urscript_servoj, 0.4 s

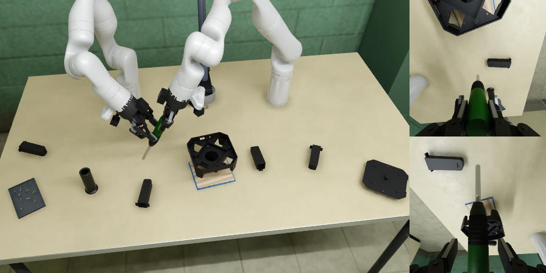R joints -29 15 -22 114 -36 57 -70, 429 -222 250, 10 57 -82, -98 18 0, 60. L joints 65 39 43 67 -51 77 -101, 435 -182 288, -8 -42 -90, 98 -17 0, 31. Camera 1292 -143 1121, -68 7 -73, 12 99 -1
servoj([-0.5096, 0.2570, -0.3787, 1.9928, -0.6342, 0.9923, -1.2250]) # right
rq_move(76) # right
servoj([1.1324, 0.6829, 0.7441, 1.1735, -0.8827, 1.3383, -1.7660]) # left
rq_move(163) # left

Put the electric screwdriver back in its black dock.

servoj([-0.4799, 0.2840, -0.3903, 2.0276, -0.6544, 0.9159, -1.2144]) # right
servoj([1.1307, 0.6811, 0.7432, 1.1747, -0.8848, 1.3384, -1.7640]) # left
rq_move(255) # left
